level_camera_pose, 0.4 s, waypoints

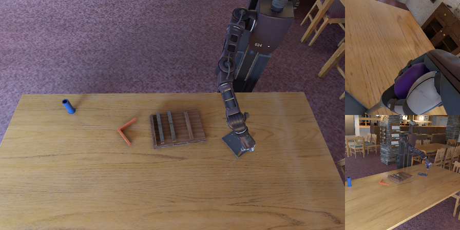R 399 1018 446, 10 99 7, 64 -1 -77, 23, tips 12 20 104, 19 55 105, 5 56 104, -9 36 47, -18 35 42. Base. Camera 1180, 1 85 52, 100 -2 0
R600754361510599507564499423023t500500500i500500500m500500500r500500500l500500500 B500500500

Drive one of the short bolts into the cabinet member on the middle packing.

R600753360509600505564498423008t502517496i499493498m499494498r501499500
